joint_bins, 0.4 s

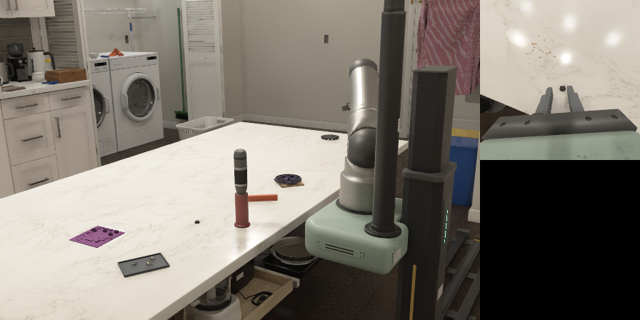R joints 63 59 -13 59 33 70 -111, 345 -600 61, 30 16 -94, 46 -89 -1, 28. Torso joints 442. Base. Camera -478 1299 604, 57 -77 -28, -81 -58 -3

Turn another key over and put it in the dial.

130 133 130 127 130 124 126 50 128 128 128 128
